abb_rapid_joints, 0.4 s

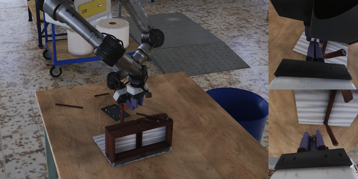R joints 69 8 -127 94 61 -55 -62, 354 -2 162, 0 0 -100, -26 -97 0, 20. L joints 34 18 -114 95 -37 -78 -69, 324 6 131, 84 -22 -49, -25 -97 0, 2. Torso joints 584. Base. Camera 1321 -1507 1174, -49 74 -46, 83 56 2
T_ROB_R: MoveAbsJ [69.4,7.9,-126.8,94.5,61.1,-55.3,-62.2], vmax, fine, tool0;
T_ROB_R: g_MoveTo 20.0;
T_ROB_L: MoveAbsJ [34.0,18.3,-114.1,94.6,-36.9,-78.0,-69.3], vmax, fine, tool0;
T_ROB_L: g_MoveTo 2.1;
Set_torso [583.8];
Set_base [0.0,0.0,0.0];

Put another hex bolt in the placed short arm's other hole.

T_ROB_R: MoveAbsJ [69.2,7.9,-126.9,94.4,60.9,-55.3,-62.0], vmax, fine, tool0;
T_ROB_R: g_MoveTo 0.0;
T_ROB_L: g_MoveTo 4.3;
